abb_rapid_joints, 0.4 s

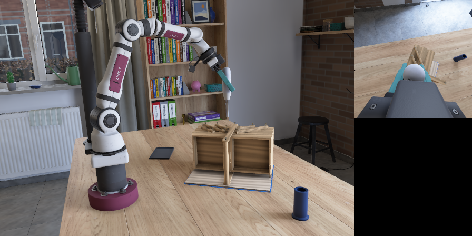R joints -21 16 86 -42 62 33, 498 99 336, 53 -17 -83, -30 -95 0, 34. Camera -18 -1036 523, 24 94 -23, 96 -26 -6
MoveAbsJ [-20.7,16.4,86.0,-42.0,61.6,32.6], vmax, fine, tool0;
g_MoveTo 33.6;

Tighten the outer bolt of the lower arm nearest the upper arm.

MoveAbsJ [-26.2,16.8,87.3,-40.5,59.3,32.1], vmax, fine, tool0;
g_MoveTo 0.7;
